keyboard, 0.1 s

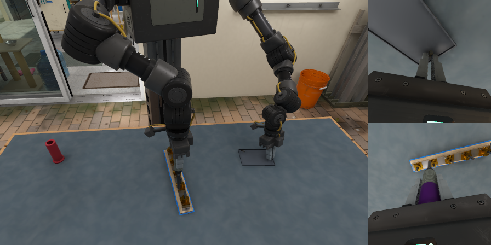R -13 581 500, 1 100 0, -25 0 97, 31. L 399 759 684, 13 97 -18, 82 -1 57, 9. Camera 777, 1 64 77, 100 -1 0

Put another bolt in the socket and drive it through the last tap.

R> d1 s1 x31
